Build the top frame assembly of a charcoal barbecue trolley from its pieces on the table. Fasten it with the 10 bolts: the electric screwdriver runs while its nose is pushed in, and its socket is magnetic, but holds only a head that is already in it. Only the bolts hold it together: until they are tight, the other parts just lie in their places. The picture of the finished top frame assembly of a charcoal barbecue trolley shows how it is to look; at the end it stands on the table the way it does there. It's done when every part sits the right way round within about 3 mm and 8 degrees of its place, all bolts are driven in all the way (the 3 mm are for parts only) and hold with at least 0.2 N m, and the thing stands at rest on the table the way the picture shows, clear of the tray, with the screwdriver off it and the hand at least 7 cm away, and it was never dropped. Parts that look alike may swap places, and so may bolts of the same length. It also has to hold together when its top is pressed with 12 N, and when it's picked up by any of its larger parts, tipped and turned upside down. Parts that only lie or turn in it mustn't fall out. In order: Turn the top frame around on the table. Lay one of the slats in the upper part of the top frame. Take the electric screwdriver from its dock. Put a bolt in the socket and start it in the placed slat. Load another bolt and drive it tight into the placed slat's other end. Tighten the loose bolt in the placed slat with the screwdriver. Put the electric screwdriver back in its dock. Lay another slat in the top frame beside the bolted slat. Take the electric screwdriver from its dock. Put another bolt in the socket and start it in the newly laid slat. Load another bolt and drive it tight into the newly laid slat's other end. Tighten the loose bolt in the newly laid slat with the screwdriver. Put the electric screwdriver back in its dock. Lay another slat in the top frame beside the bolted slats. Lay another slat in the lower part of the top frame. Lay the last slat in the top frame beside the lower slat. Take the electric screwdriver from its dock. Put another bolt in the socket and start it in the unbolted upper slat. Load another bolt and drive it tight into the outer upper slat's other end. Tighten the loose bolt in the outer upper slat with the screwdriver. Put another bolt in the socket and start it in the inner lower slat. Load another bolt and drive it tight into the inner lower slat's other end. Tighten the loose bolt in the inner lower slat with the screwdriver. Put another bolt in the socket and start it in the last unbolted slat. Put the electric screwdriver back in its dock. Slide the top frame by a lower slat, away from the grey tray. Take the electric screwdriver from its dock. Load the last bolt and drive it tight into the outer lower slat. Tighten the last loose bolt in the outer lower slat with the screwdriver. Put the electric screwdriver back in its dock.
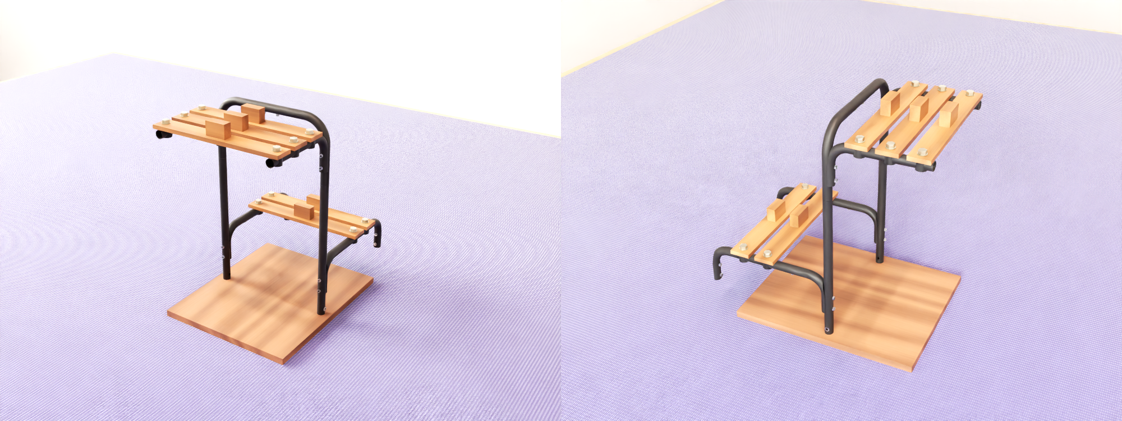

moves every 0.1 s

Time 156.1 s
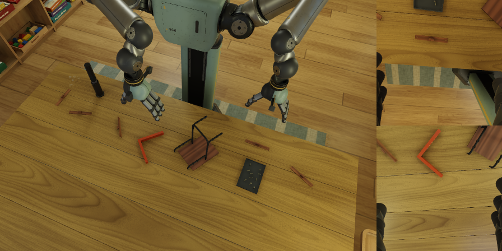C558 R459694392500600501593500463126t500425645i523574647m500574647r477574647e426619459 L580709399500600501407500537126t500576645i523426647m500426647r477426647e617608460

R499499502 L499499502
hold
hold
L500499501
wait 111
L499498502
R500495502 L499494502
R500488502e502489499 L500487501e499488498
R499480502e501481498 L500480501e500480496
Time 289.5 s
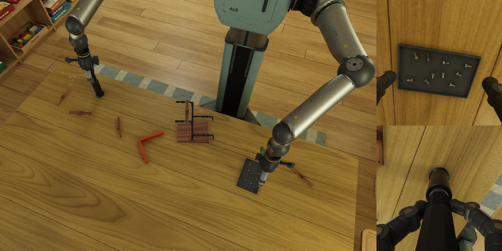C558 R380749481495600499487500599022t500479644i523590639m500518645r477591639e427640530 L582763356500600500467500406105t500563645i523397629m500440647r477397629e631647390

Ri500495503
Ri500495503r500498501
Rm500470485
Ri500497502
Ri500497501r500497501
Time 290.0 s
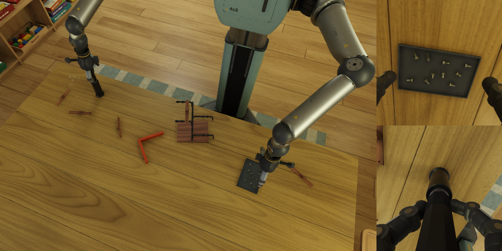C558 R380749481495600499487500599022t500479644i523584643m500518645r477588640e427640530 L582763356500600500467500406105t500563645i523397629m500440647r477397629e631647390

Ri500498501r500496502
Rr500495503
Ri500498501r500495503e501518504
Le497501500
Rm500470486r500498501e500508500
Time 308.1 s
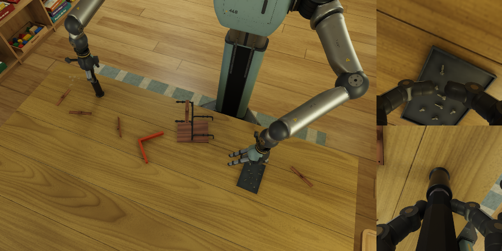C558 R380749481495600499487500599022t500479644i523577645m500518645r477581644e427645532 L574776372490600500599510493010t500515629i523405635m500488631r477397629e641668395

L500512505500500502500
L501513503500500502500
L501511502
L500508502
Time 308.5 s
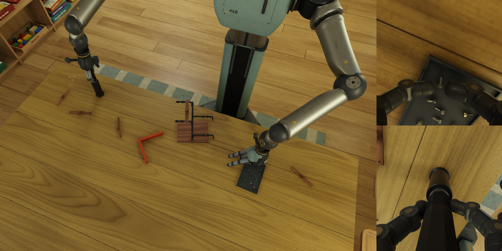C558 R380749481495600499487500599022t500479644i523577645m500518645r477581644e427645532 L574781373488599501599512493010t500515629i523405635m500488631r477397629e641671396

L500504501
L501502500
hold
L500500501
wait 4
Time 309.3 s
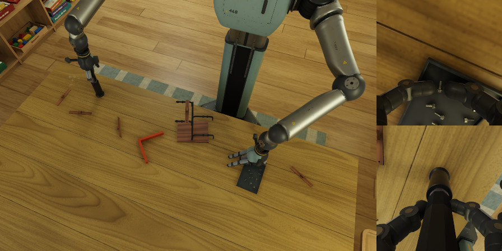C558 R380749481495600499487500599022t500479644i523577645m500518645r477581644e427645532 L574783373488599501599512493009t500514629i523405635m500488631r477397629e641672397

hold
Lt500499500
hold
hold
hold
hold
hold
Lt500501500
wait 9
L501501500
L501502500
L501503501
hold
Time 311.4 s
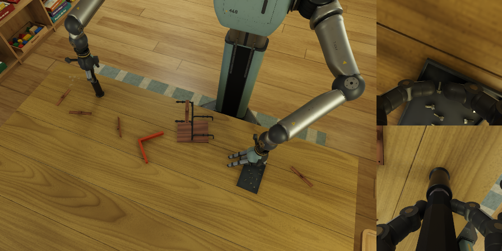C558 R380749481495600499487500599022t500479644i523577645m500518645r477581644e427644532 L575783373488599501599512493008t500513627i523405635m500487631r477397629e641672397

L500503501t500502502
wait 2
Lt500503503
Lt500503504
hold
Le503513506
Lt500503504
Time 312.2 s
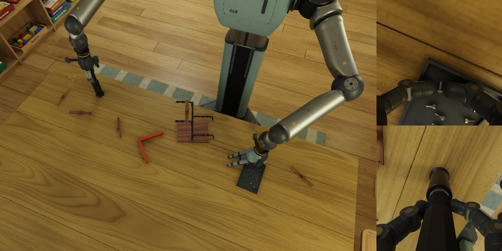C558 R380749481495600499487500599022t500479644i523577645m500518645r477581644e427644532 L574783373488599500599512493009t500514628i523405635m500487631r477397629e641674397

L501504501
hold
Lt500504504
Lt500502502i500493494m500501500
L500505501t500499500i500494495m500504498r500502502
Lt500498499i500498498m500505497r500506505
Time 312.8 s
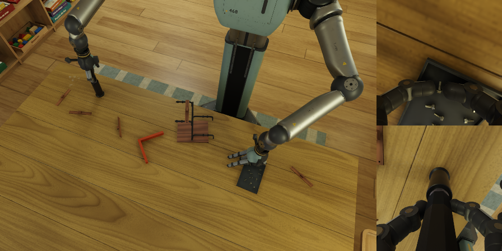C558 R380749481495600499487500599022t500479644i523577645m500518645r477581644e427644532 L575783373489599500599511493007t500513627i523402633m500489630r477398629e642675398

L500505501i500503502m500505497r500506505
Lt500499501i500505504r500506505
L500505501i500504503m500502500r500506505
Lt500499502r500506505
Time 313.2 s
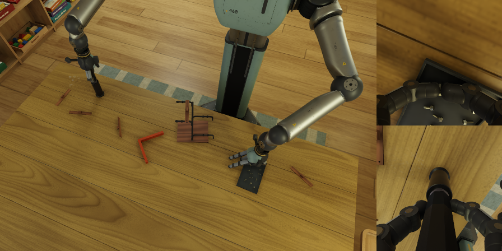C558 R380749481495600499487500599022t500479644i523577645m500518645r477581644e427644532 L575784373489599500599511493000t500511625i523408638m500493628r477405635e642675398

Lt500499502i500501501m500501500
R500500500500500500500 L500500500500500500500t500499502m500502500r500503502
Lt500499502
Lr500501501
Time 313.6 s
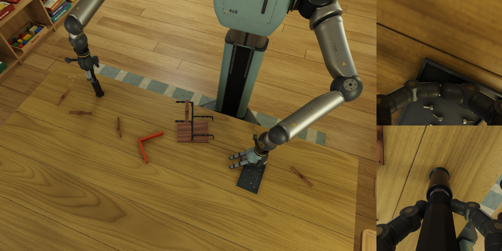C558 R380749481496600499487500599022t500479644i523577645m500519645r477581644e427645532 L575784373490599500599510493000t500510626i523410639m500494629r477410639e641675398

Lt500499501m500503499r500502501
Lt500498501
Rm500470485 Li500501500
Lr500503502
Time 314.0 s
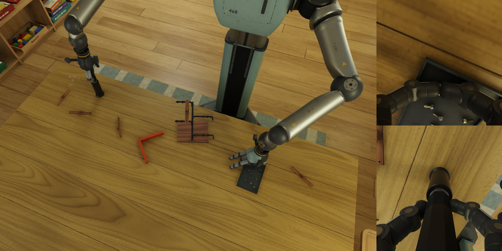C558 R380749481496600499487500599022t500479644i523577645m500519645r477581644e427644532 L575784373489599500599511493000t500509627i523410639m500494629r477412640e642675398

Li500502501m500504498r500503502
Li500505503
Li500506503r500501500
L500504502500500501500t500498500i500504502
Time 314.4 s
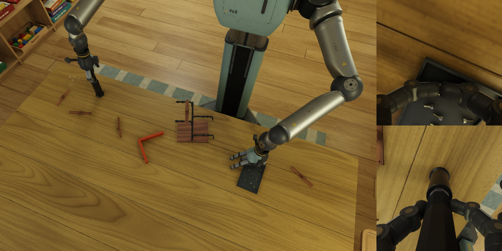C558 R380749481496600499487500599022t500479644i523577645m500519645r477581644e427644532 L575784373489599500599511493000t500509627i523415642m500494629r477415642e642675398

L500506503501500502500i500503502r500501500
L501507503i500504502r500503501
Li500503501r500504502
Li500502501r500504502
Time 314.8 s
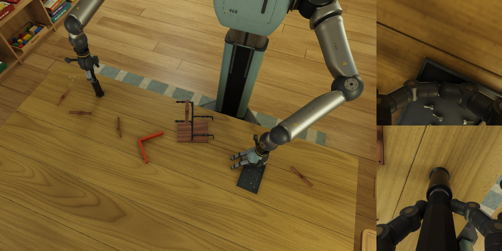C558 R380749481496600499487500599022t500479644i523577645m500519645r477581644e427644532 L575784373488599501599512493000t500509626i523417643m500493629r477417643e642675398

Li500503501
Lt500499501
hold
hold
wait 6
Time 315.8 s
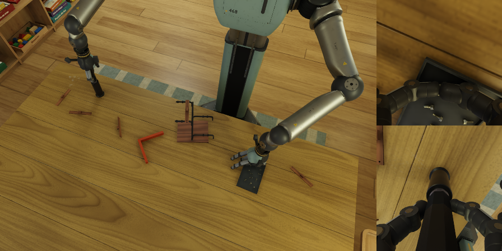C558 R380749481496600499487500599022t500479644i523577645m500519645r477581644e427644532 L575784373488599501599512493000t500509626i523418643m500494629r477418643e643675398

hold
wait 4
L501505503
L501502503
L501497503
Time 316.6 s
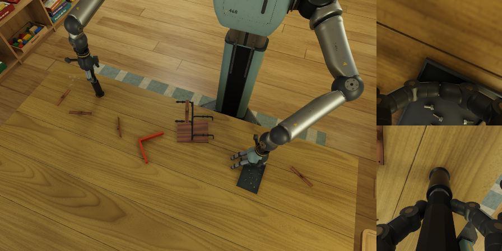C558 R380749481496600499487500599022t500479644i523577645m500519645r477581644e427644532 L575784373487599501599513493000t500509627i523419643m500494629r477419643e643675398

L501492503500501500500
L501486501499506500500t500498500
L501483501498511499500m500504498
L501486500498516499500
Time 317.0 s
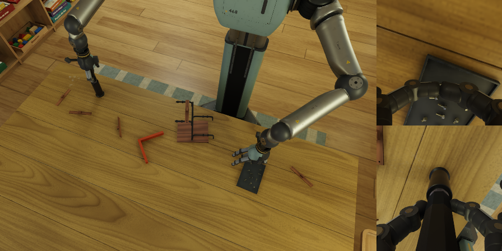C558 R380749481496600499487500599022t500479644i523577645m500519645r477581644e427644532 L575778374488599500598511481000t500509628i523420644m500494630r477420644e644673398

L500491501498521499500t500498499
L500494500498523498500
L500497501498525498500t500497499
L500497500497525498500
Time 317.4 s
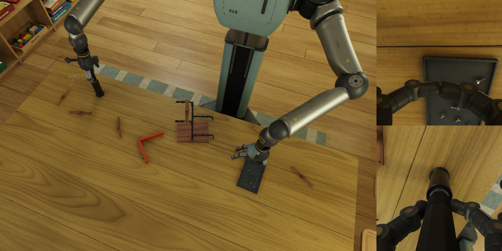C558 R380749481496600499487500599022t500479644i523577645m500519645r477581644e427644532 L575776374491600501585508448000t500509628i523420644m500494630r477420644e642669396

L501498501497526498500e492491495
L501497501498526499500
L500497501499525499500
L500498500498525498500
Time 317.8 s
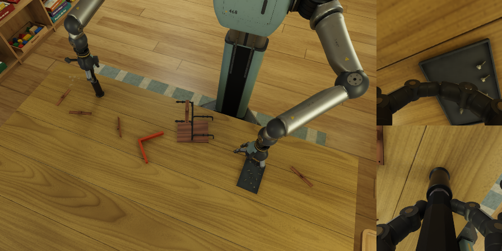C558 R380749481496600499487500599022t500479644i523577645m500519645r477581644e427645532 L575775374494600501559505420000t500508628i523420644m500494630r477420644e640666394

L501498500498525498500
L501498500499525498500
L501498501499526498500
L501497500499526499500
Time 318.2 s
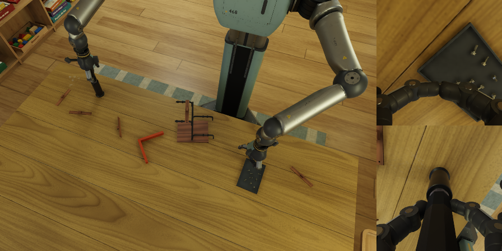C558 R380749481496600499487500599022t500479644i523577645m500519645r477581644e427645532 L575774373497600501525501403000t500508628i523420644m500494630r477420644e637663393

L501497500499525499500
L500498500499524498500e489491497
L500498501499524498500
L500497501500519499500
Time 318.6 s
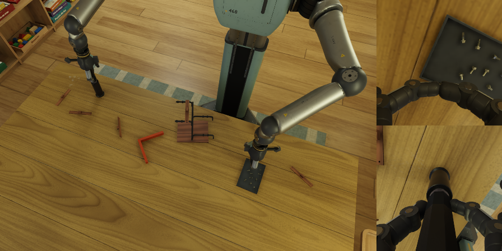C558 R380749481496600499487500599022t500479644i523577645m500519645r477581644e427644532 L575773373499600500489500401000t500508628i523420644m500494630r477420644e634660392

L501498501500512499500
L501499501500507499500
Lt500497498
hold
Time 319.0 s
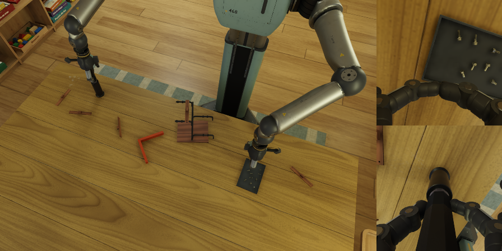C558 R380749481496600499487500599022t500479644i523577645m500519645r477581644e427644532 L575773373500600501480501402000t500508628i523420644m500494630r477420644e633659391

hold
Lm500504498
hold
hold
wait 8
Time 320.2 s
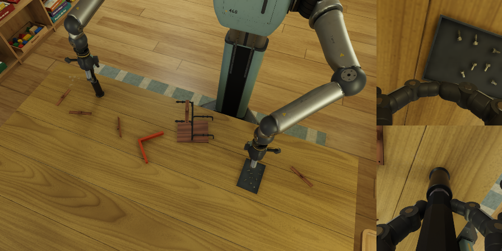C558 R380749481496600499487500599022t500479644i523577645m500519645r477581644e427644532 L575773373500600501480501402000t500508628i523420644m500494630r477420644e633659391

R501499500 L501499501500500501500
R501497500 L500498501500500502500
R501492501 L499496503500500503500
R501486501 L499495505501500505500
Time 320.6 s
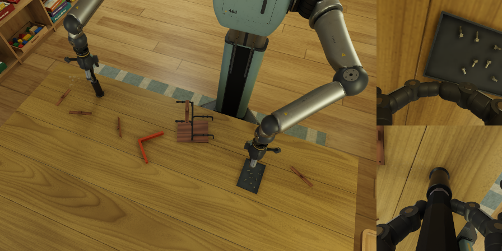C558 R380747481496600499487500599022t500479644i523577645m500518645r477581644e427644532 L574772374497600501480500402000t500508628i523420644m500494630r477420644e634659392

R501477501 L499494507501500507500
R501470500r500499500 L499493508502500508500
R502463500 L497492509502500509500
R502459499r500499500 L497492509502500509500
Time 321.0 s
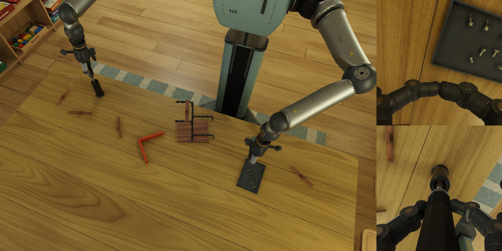C558 R380734481495600499487500599022t500479644i523577645m500518645r477580644e427642536 L572769377485599503480500402000t500508628i523420644m500494630r477420644e642658393

R503463498r500498501 L498493509502500508500
R505471496 L498494507502500507500
R506477495 L498495506501500506500
R509478491500501500500e499488494 L499495506501500506500
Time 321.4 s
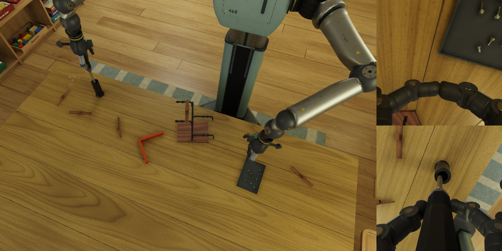C558 R381723479495600499487500599022t500479644i523577645m500518645r477578645e428641537 L571767380476597505480501402000t500508628i523420644m500494630r477420644e649658395

R515480487e499483493 L499494507501500506500m500504499
R519482484500501500500 L499494506501500507500e512502503
R526486480500502500500e500486489 L499495507502500508500
R533482472500503500500 L497492508502500509500t500497497
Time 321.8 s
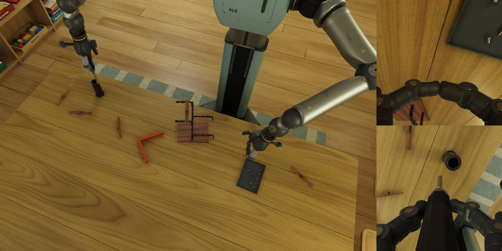C558 R390717471495600499489500599022t500479644i523577645m500518645r477578645e428636535 L569764383466594508480501402000t500508628i523420644m500494630r477420644e655658397

R538480465 L495489508502500509500m500503498
R538487467500502499500 L497492511502500509500i500499500r500499499
R536488467500503499500e500483475 L497492510502500509500i500498499r500498499
R535487468500503500500 L497492509502500509500t500497498i500497499m500503499r500497499
